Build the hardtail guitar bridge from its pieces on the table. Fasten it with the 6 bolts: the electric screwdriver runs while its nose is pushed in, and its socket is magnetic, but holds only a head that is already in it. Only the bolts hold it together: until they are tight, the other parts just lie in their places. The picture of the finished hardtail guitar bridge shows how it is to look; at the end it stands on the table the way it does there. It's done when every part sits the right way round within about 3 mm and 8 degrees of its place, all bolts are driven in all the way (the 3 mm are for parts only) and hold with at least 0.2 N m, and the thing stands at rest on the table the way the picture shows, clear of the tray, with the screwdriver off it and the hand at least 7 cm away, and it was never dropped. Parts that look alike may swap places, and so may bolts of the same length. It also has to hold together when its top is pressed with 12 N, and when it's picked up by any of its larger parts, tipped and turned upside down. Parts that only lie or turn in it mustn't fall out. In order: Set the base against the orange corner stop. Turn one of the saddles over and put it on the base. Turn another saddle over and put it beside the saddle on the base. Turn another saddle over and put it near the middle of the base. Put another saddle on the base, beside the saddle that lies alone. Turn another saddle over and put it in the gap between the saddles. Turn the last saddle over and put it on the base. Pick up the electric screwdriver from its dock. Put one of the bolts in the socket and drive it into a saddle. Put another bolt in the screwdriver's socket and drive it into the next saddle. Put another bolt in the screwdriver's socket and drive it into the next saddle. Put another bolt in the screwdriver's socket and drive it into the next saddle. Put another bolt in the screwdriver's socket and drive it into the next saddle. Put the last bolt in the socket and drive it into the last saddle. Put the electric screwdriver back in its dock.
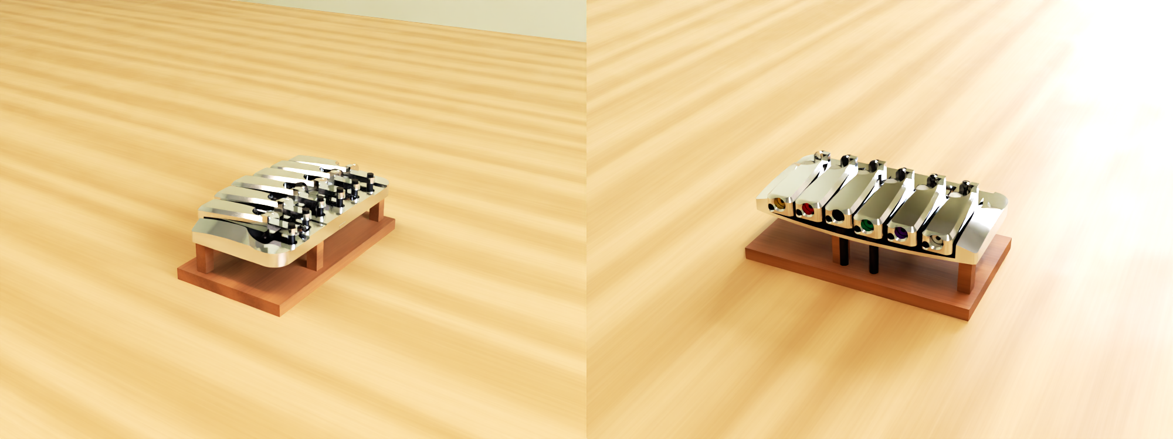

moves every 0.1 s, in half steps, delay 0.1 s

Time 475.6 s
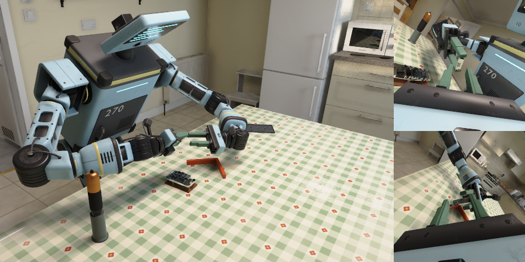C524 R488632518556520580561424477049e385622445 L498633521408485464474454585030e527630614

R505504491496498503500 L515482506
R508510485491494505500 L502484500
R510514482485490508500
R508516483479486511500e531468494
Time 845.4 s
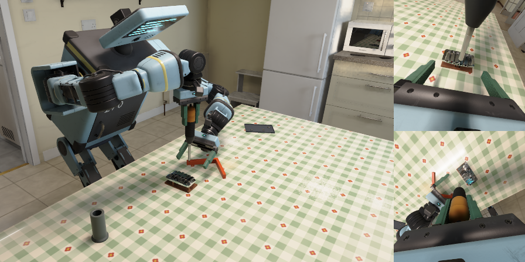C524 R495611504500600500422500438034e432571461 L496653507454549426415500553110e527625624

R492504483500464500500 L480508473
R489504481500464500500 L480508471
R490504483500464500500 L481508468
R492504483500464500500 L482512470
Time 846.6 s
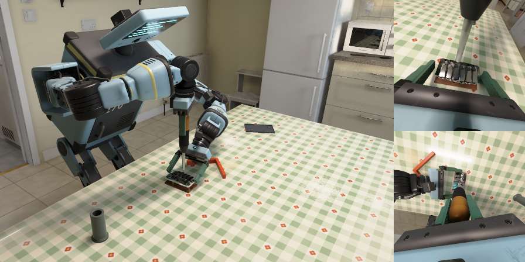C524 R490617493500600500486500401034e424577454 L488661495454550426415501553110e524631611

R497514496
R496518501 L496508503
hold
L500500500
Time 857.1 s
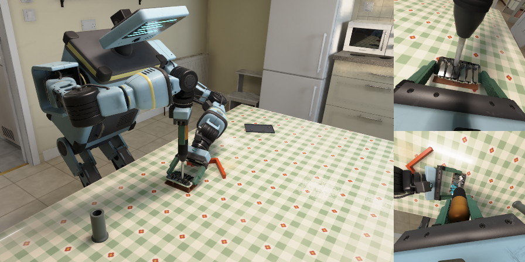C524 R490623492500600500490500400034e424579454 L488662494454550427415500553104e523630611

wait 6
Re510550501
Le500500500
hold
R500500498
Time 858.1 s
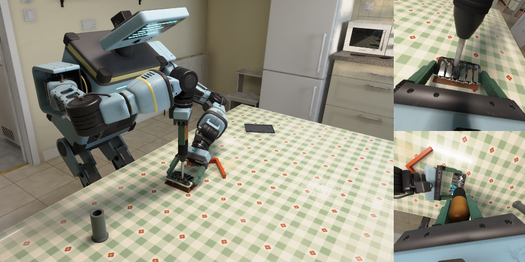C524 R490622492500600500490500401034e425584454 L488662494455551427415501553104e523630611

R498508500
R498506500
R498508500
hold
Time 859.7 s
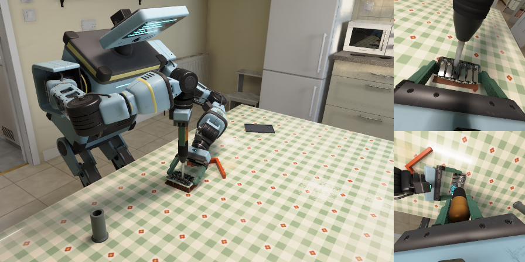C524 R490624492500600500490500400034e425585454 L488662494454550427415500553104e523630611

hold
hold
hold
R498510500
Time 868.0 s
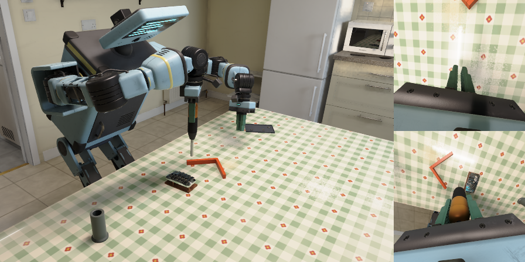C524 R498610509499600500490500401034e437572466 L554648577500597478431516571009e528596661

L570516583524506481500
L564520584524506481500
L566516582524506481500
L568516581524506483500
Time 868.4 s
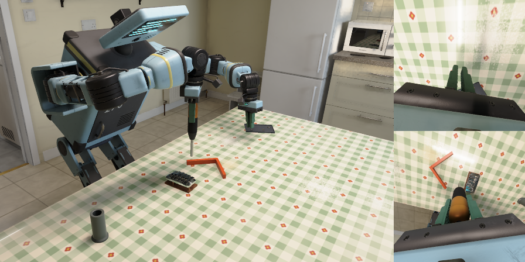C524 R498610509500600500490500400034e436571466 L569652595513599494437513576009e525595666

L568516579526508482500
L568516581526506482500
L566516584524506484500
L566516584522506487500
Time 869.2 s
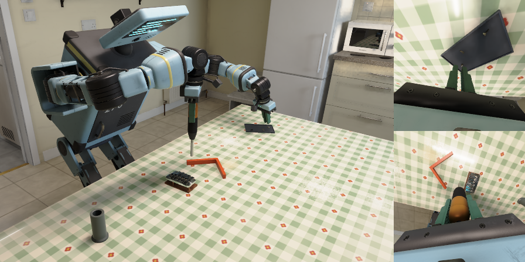C524 R498610509500600500490500400034e436571466 L596659628531593521444500583009e523596669

L524506527
L512504514
hold
hold
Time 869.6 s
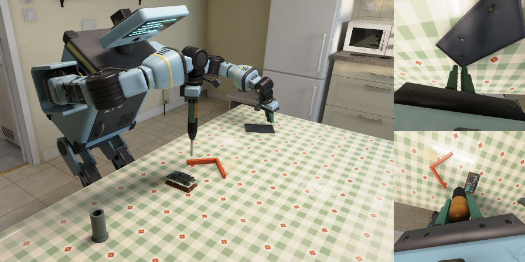C524 R498610509500600500490500400034e436571466 L599660632531593521444500583009e523597669

L500500500
hold
hold
hold
hold
hold
hold
hold
hold
hold
hold
hold
L500500500
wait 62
L500502500
L500504500
L500506500
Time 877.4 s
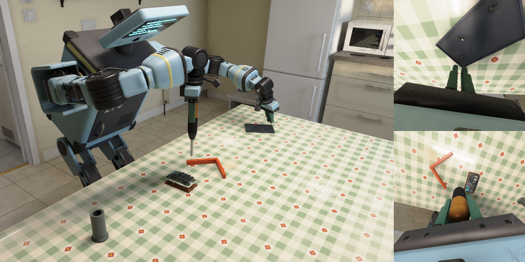C524 R498610509500600500490500400034e436571466 L599660632531593521444500583009e523597669

L500508502
L500512502
L500512502
L500512500
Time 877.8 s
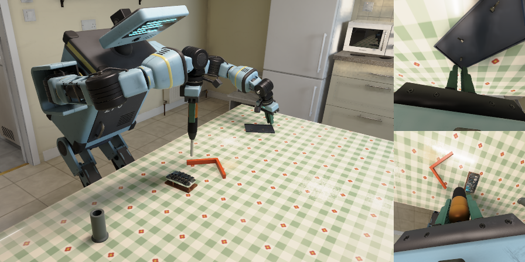C524 R498610509500600500490500400034e436571466 L599663633531593521444500583009e524597668

L500510500
L500508500
L500506500
L500506500
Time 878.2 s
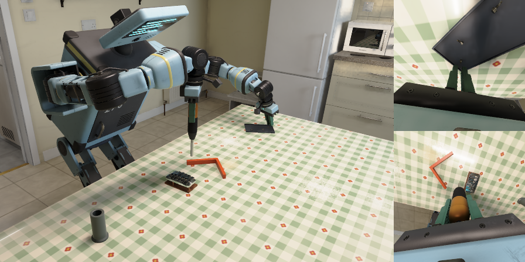C524 R498610509500600500490500400034e436571466 L599664632531593521444500583009e524598668

L500506500
L500506500
L500504500
L502504500
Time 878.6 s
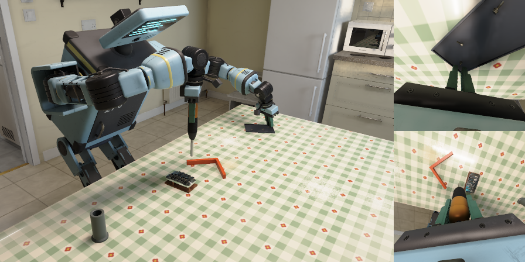C524 R498610509500600500490500400034e436571466 L599666632531593521444500583009e524598668

L502504500
L500504500
L500504500
L500504500
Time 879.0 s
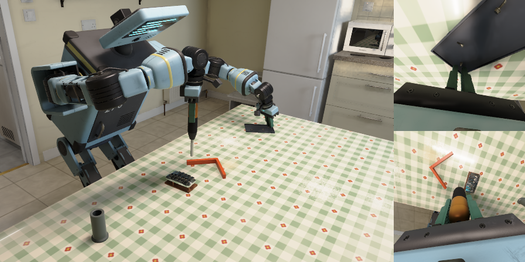C524 R498610509500600500490500400034e436571466 L600667632531593521444500583009e524599667

L498504500
L498506500
L500506500e502494500
L500500500e500500500
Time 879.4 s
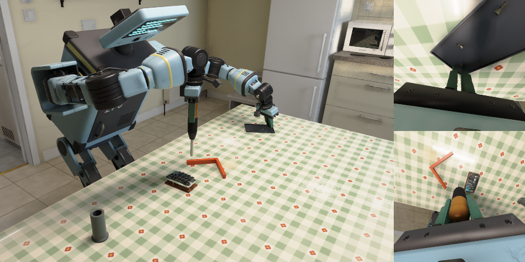C524 R498610509500600500490500400034e437571466 L599667632531593521444500583009e524598667

hold
hold
hold
hold
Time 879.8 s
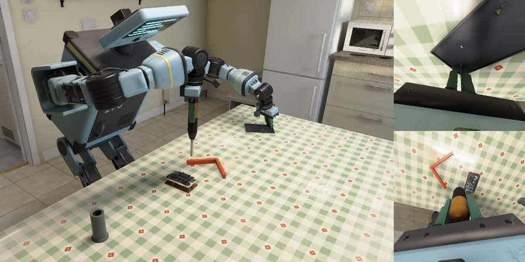C524 R498610509500600500490500400034e436571466 L600667632531593521444500583009e524599667

hold
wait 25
L498500500
L498500498500500500491
hold
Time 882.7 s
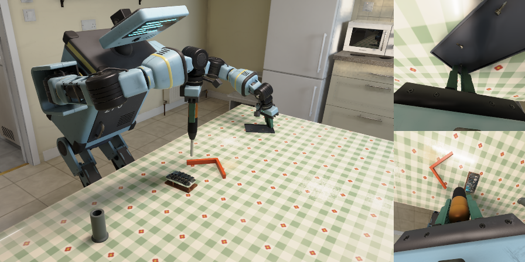C524 R498610509500600500490500400034e436571466 L599667632531593521444500583009e524599668

hold
hold
hold
hold
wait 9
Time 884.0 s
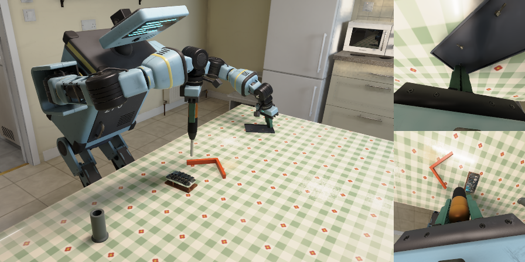C524 R498610509500600500490500400034e436571466 L599667632531593521444500583002e524599668

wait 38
L498490500
L498480500
L491462491
L479448477
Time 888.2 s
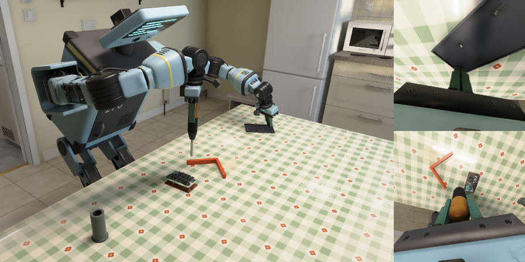C524 R498610509500600500490500400034e436571466 L598663631531593521444500583002e523598669

L461456453494498503500
L444476431489496508500
L434492418482496513500
L429502415476494516500
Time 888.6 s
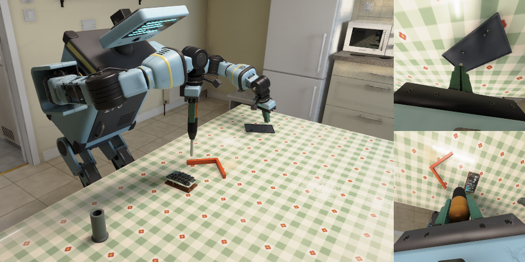C524 R498610509500600500490500400034e436571466 L588656618527595514442504581002e524596669

L426504416474492518500
L426504416475492520500
L427504413473492522500e506502487
L427506413473492522500
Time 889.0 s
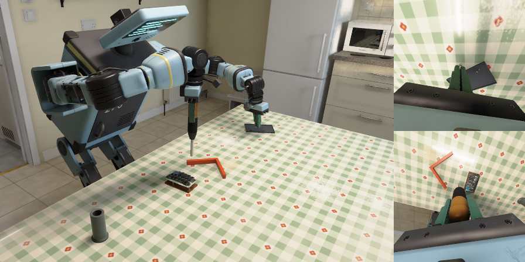C524 R498609509500600500490500400034e436571466 L572657599513599496436511576002e524598667

L427504413475492520500
L425504414475494522500
L427500413475494522500
L427502415475492522500
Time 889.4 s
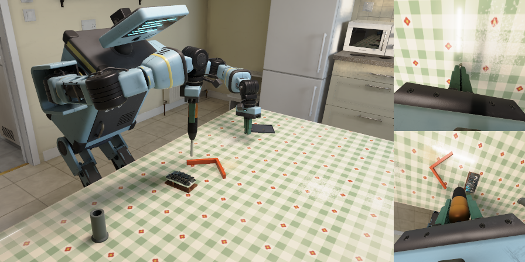C524 R498610509500600500490500400034e436570466 L558658583500598480431514571002e526601663

L427500415475492524500e509512479
L426498418475494524500
L428494417477494523500
L426496418477494523500
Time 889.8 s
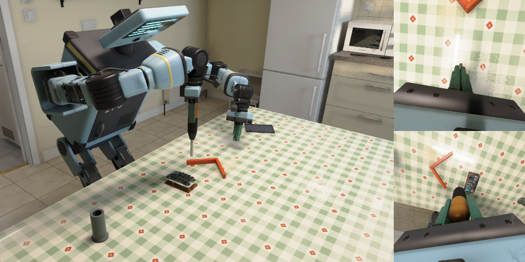C524 R498609509500600500490500400034e436571466 L541657562484591461424514564002e528604657

L426496420477494525500
L426496420477494525500
L428496419479494525500
L428496419479494525500e502530459
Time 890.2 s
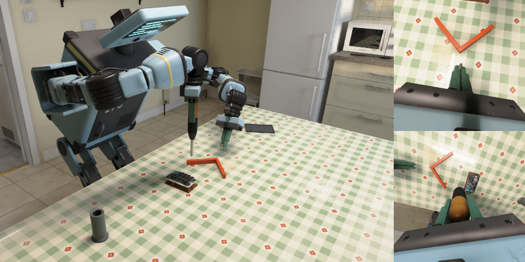C524 R498609509500600500490500400034e436571466 L527657546472580447420510559002e529611650

L428496417479494525500
L429496415479496525500
L429496415483496523500
L430494417488498518500
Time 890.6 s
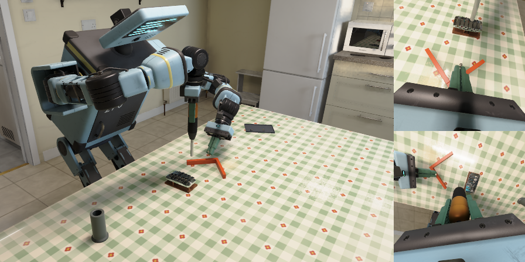C524 R498610509500600500490500400034e436571466 L510656525459563434416502554002e529619638

L439490426491498511500
L453490440e500506445
L468488458
L482488474
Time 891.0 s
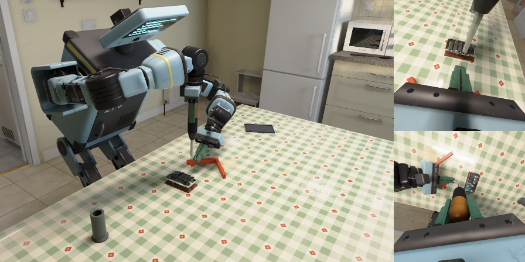C524 R498609509500600500490500400034e436571466 L500654512457559432416500554002e529622626

L492492489
hold
hold
hold
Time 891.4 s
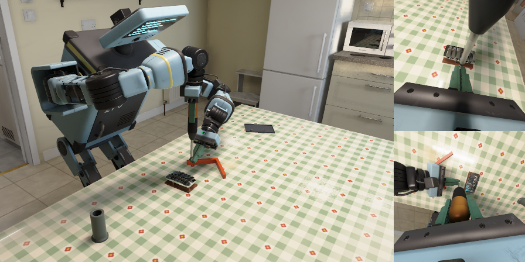C524 R498610509500600500490500400034e436571466 L498653510457559432416500554002e529621625

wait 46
L500498500
hold
L500496500
hold
L500496500
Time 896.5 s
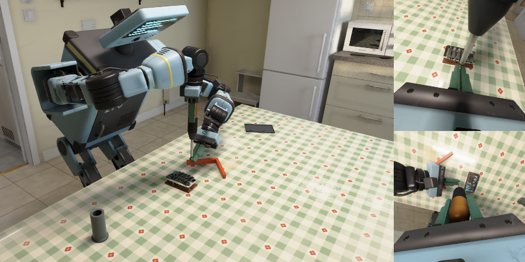C524 R498610509500600500490500400034e436571466 L498652510457559432416500554002e529621625

hold
L498496500
hold
L500498500
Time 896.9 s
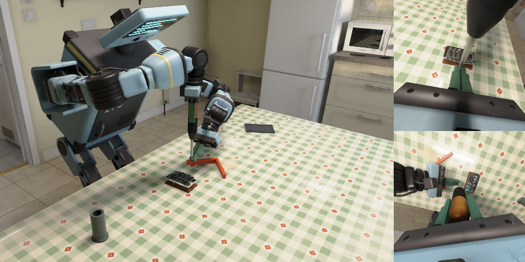C524 R498610509500600500490500400034e436571466 L498651510457559432416500554002e529621625

L500498500
L500496500
L500496500
L500496502
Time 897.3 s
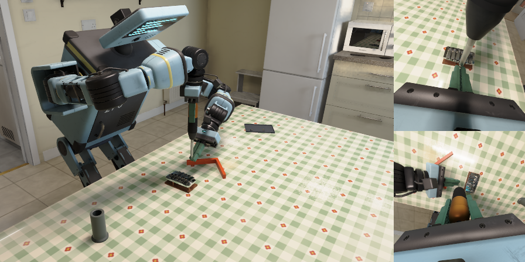C524 R498610509500600500490500400034e436571466 L498651510457559432416500554002e529621625

L500496502
L500496500
L498496500
L498494500
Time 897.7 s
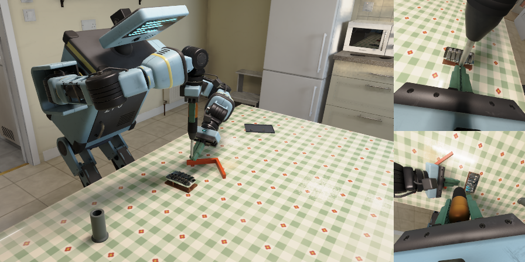C524 R498609509500600500490500400034e436571466 L498650510457559432416500553002e529620625

hold
hold
R500498500500500500500 L500498500
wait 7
L500500500
hold
hold
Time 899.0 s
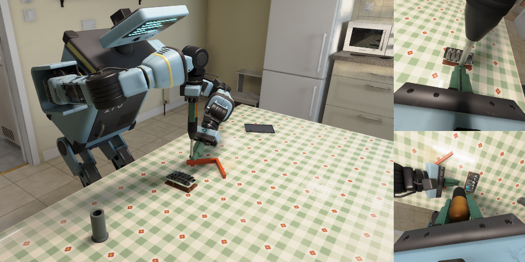C524 R498609509499600500490500400034e436570466 L498650510457559432416500554002e529620625

R502498502
R502500500
R502500502
hold
R500498502
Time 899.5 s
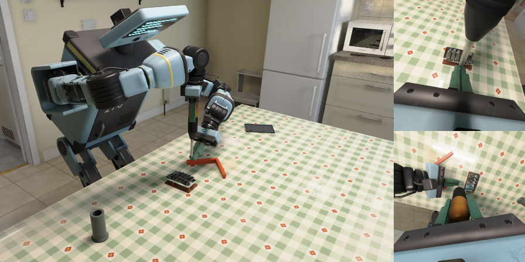C524 R498609509499600500490500400034e437570466 L498650510457559432416500553002e529620625

R498498502
hold
R498498500
hold
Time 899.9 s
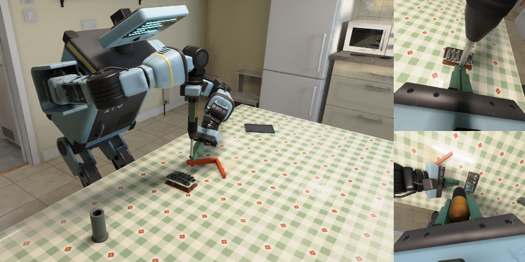C524 R498609509499600500490500400034e437570466 L498650510457559432416500554002e529620625

R498500498
R500500498
hold
R502498500500514500500
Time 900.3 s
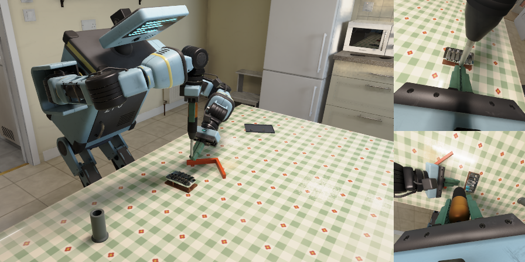C524 R498609509499600500490500400034e436571466 L498650510457559432416500554001e529620625

R503498504500528500500
R501498504500536500500
R501498504500538500500
R498500502500540500500
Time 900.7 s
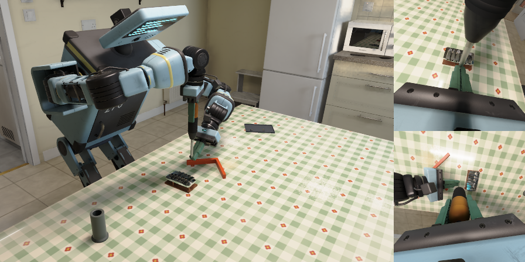C524 R498609509499600500466500406034e437570466 L498650510457559432416500554002e529620625

R498500500502538500500
R498500498502538500500
R500500498502538500500
R500500500500538500500
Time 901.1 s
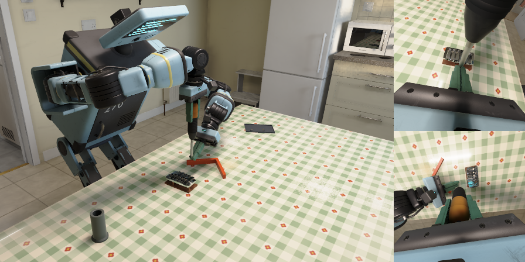C524 R498610509500600501443500418034e436569466 L498650510457559432416500554001e529620625

R500500502500538500500
R500498502500538500500
R502498502500538500500
R502500502500538500500 L500498500498500500500
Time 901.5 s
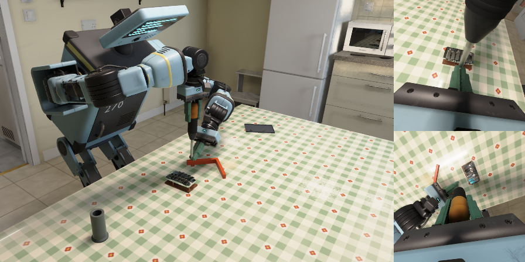C524 R498610509499600501422500437034e436568466 L498650510457559432416500554002e529620625

R500500502500538500500
R500498500502538498500
R500498500502538498500
R500500500502526500500
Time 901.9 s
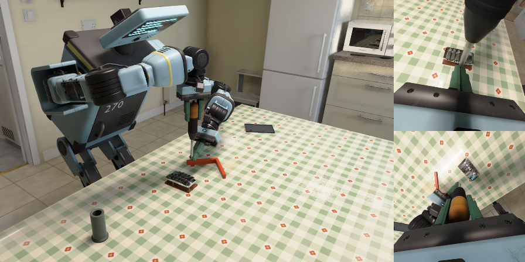C524 R498610510500600501408500462034e436567466 L498650510457559431416500554002e529620625

hold
hold
hold
Re512546496
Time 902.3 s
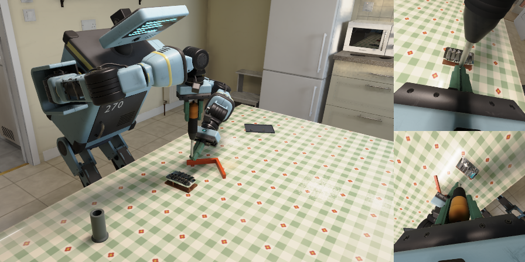C524 R498610509499600501405500469034e436567466 L498650510457559431416500554002e529620625

hold
hold
R500500500
R500494502
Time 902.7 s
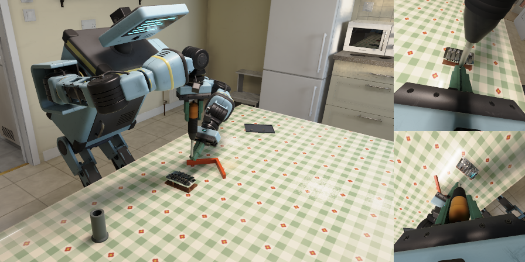C524 R498610509499600501405500469034e437573466 L498650510457559432416500554002e529620625

R500492500e496486499
Le500500498
Re496494499
hold
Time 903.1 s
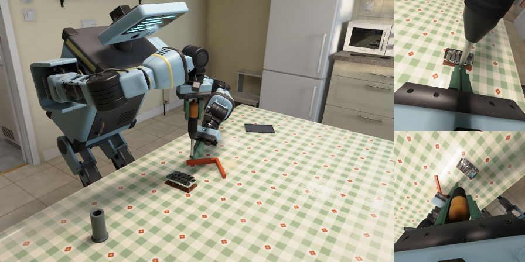C524 R498610509499600501405499469034e437572466 L498650510457558431416500554002e529621625

hold
hold
hold
hold
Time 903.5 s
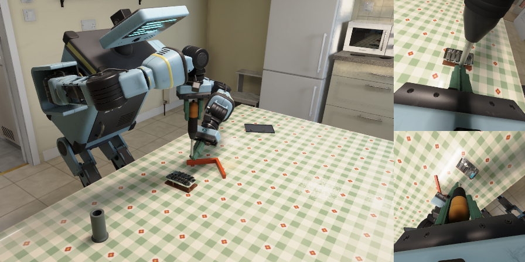C524 R498609509500600501405500469034e437571466 L498650510457558431416501554002e529621625

R500496502
hold
R500494502e496486501
hold
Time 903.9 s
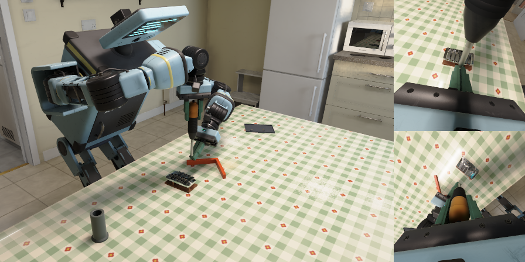C524 R498609510499600501405500469034e437570466 L498649510457558431416501554002e529621625

hold
hold
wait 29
L500504500502500500540
L500504500502500500540
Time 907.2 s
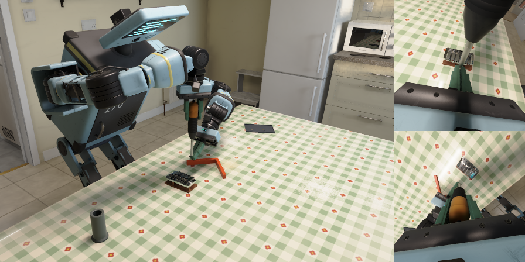C524 R498609510500600501405500469034e436570466 L498650510457558431416500554006e529621625

L500502498500500500540
L500500498500500500540
L500500500500500500540
L500500500500500500540
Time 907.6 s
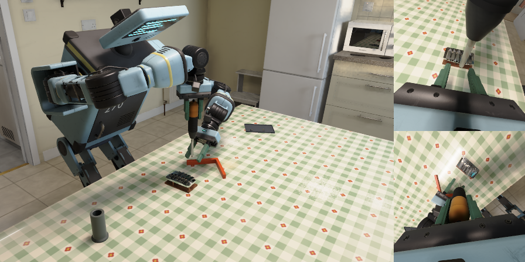C524 R498609510500600501405500469034e436570466 L498650510457558432416500554063e529621625

L498500500500500500540
L498498500500500500532
hold
hold
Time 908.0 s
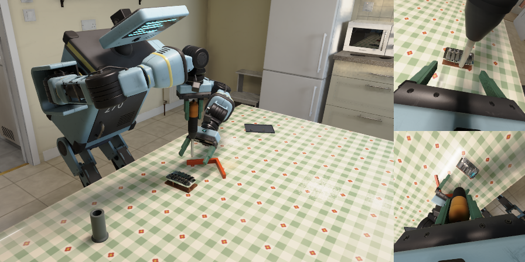C524 R498609510500600501405500469034e436570466 L498650510456558431416500554110e529621625

R498498500
R495498495500496500500 L500502500
R492500489500492500500 L500506500
R490502487500484500500 L500508498
